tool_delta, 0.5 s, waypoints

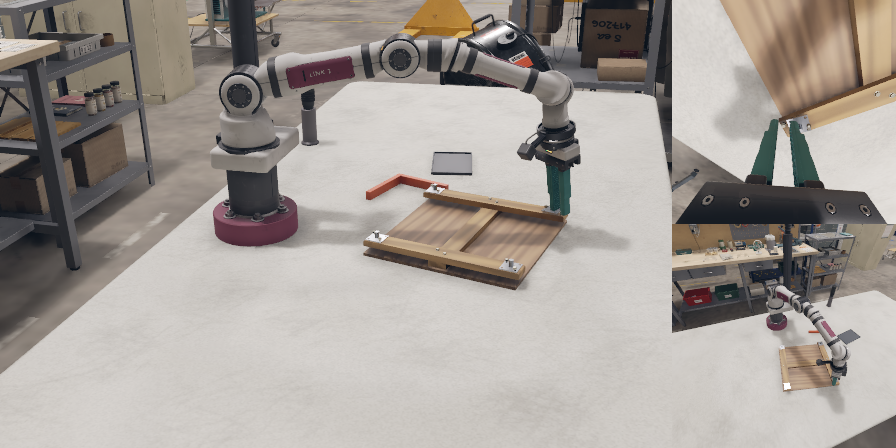R 415 609 1396, 15 98 9, -50 0 87, 16. Camera 1419, -1 41 91, 100 4 0

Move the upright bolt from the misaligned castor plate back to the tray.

R501501504500499500495
